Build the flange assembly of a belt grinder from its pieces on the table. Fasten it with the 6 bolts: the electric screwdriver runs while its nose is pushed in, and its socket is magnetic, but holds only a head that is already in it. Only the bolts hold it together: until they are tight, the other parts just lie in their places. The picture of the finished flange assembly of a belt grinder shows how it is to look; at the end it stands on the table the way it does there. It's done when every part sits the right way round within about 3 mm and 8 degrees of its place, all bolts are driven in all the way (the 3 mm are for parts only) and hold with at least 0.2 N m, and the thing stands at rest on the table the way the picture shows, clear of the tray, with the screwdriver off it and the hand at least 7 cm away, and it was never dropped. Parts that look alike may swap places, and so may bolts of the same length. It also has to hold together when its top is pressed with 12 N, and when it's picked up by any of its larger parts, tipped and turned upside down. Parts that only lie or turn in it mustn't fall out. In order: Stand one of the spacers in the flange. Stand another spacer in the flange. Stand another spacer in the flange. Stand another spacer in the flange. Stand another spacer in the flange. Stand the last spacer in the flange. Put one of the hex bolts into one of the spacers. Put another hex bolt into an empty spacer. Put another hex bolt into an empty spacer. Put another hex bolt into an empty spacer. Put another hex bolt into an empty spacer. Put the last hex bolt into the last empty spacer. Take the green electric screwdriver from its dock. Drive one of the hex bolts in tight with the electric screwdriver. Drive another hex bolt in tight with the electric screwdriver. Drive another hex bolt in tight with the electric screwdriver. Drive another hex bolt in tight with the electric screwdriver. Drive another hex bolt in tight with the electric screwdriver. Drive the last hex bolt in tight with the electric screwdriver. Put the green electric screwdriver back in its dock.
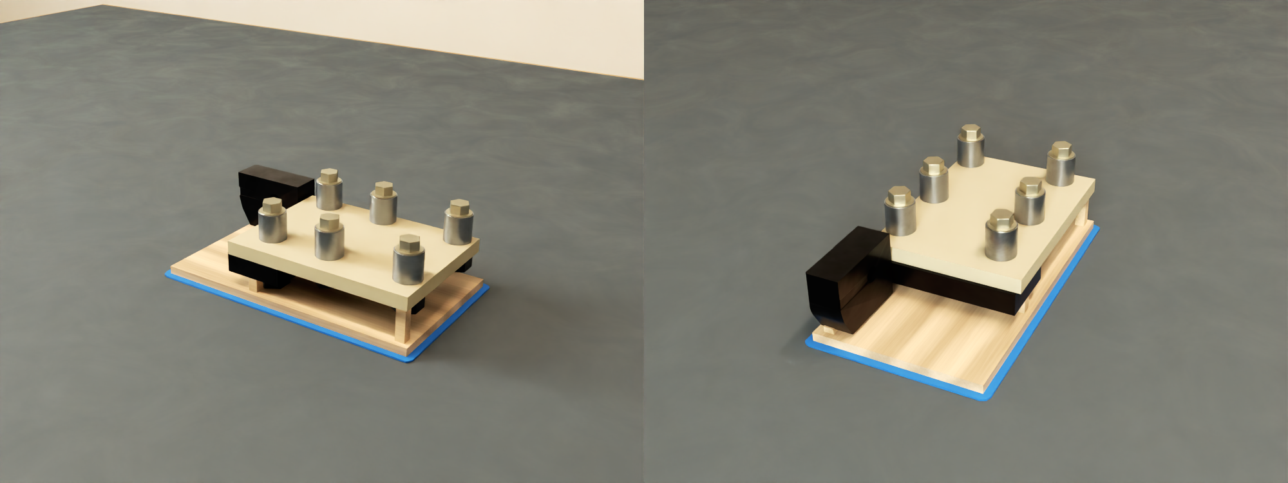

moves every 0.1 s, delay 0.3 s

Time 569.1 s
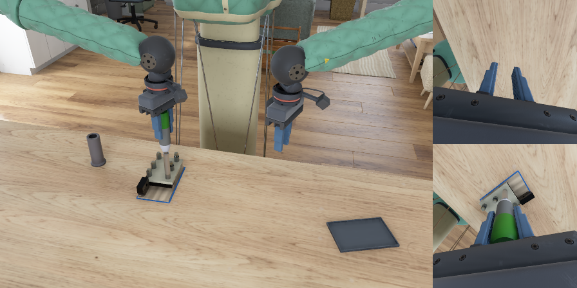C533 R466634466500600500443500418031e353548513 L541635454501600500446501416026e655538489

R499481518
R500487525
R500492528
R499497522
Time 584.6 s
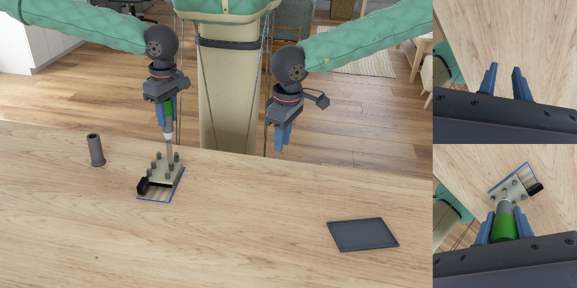C533 R467630475500600500444500417031e351547515 L541635454501600500446501416026e655538489

hold
hold
hold
hold
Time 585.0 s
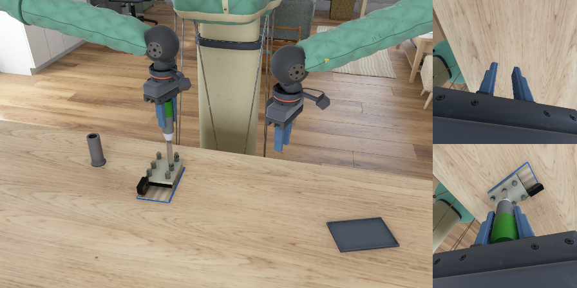C533 R467631475500600500444500417031e352546514 L541635454501600500446501416026e655538489

hold
R499499501
R500498501
hold
R500499501
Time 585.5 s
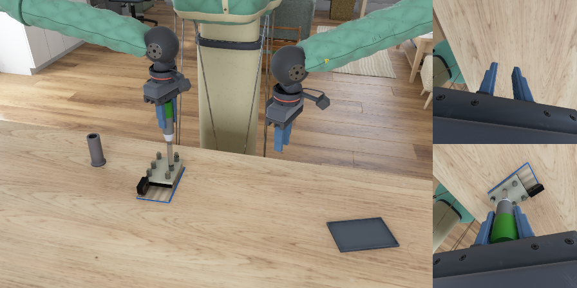C533 R467631475500600500444500417031e352547515 L541635454501600500446501416026e655538489

R499501501
R499502501
R499503502
R499504501
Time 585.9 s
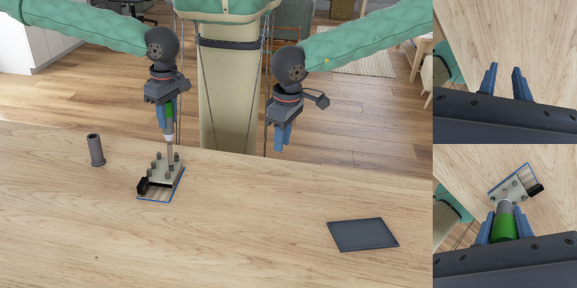C533 R468631475500600500444500417031e352547514 L541635454501600500446501416026e655538489

hold
R499502501
R499502502
R499503502
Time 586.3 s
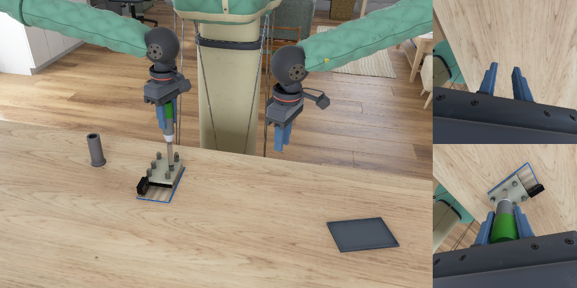C533 R468632475500600500444500417031e352547515 L541635454501600500446501416026e655538489

hold
hold
hold
hold
